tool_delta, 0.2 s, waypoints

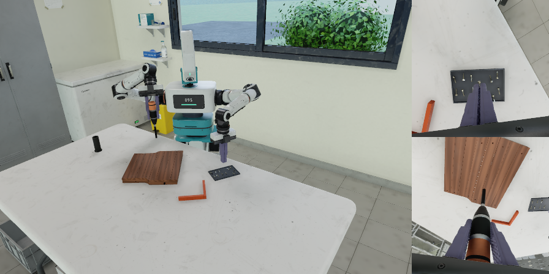R -301 565 1435, 7 85 -53, 99 0 12, 36. L 60 800 1361, 0 100 0, 88 0 47, 2. Base. Camera 875, -2 44 90, 100 4 0

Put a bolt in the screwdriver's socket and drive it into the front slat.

R500500499500500500464 L500501498500500500498 B500500500
